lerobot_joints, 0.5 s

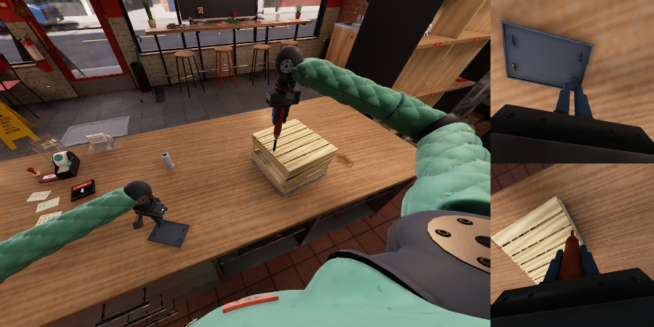R joints 62 65 -52 119 -94 106 -123, 654 -377 1134, -1 1 -100, 12 99 0, 30. L joints 51 50 -79 117 59 -84 34, 601 192 795, 0 0 -100, 54 84 0, 10. Torso joints 763. Base. Head -21 46. Camera 138 -31 1522, 64 -25 -72, -36 -93 0
{"right_j1.pos": 61.8, "right_j2.pos": 65.0, "right_j3.pos": -51.9, "right_j4.pos": 119.3, "right_j5.pos": -94.3, "right_j6.pos": 106.0, "right_j7.pos": -123.4, "right_grip.pos": 28, "left_j1.pos": 50.8, "left_j2.pos": 50.0, "left_j3.pos": -79.0, "left_j4.pos": 117.1, "left_j5.pos": 58.7, "left_j6.pos": -83.6, "left_j7.pos": 33.7, "left_grip.pos": 9, "t1.pos": 762.7, "forward.pos": 0.0, "left.pos": 0.0, "turn_left.pos": 0.0, "pan.pos": -21.2, "tilt.pos": 45.9}

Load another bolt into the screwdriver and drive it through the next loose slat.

{"right_j1.pos": 61.4, "right_j2.pos": 65.2, "right_j3.pos": -51.9, "right_j4.pos": 119.8, "right_j5.pos": -94.5, "right_j6.pos": 105.6, "right_j7.pos": -123.2, "right_grip.pos": 19, "left_j1.pos": 50.8, "left_j2.pos": 50.0, "left_j3.pos": -79.0, "left_j4.pos": 117.1, "left_j5.pos": 58.7, "left_j6.pos": -83.6, "left_j7.pos": 33.7, "left_grip.pos": 9, "t1.pos": 762.8, "forward.pos": 0.0, "left.pos": 0.0, "turn_left.pos": 0.0, "pan.pos": -21.2, "tilt.pos": 45.9}
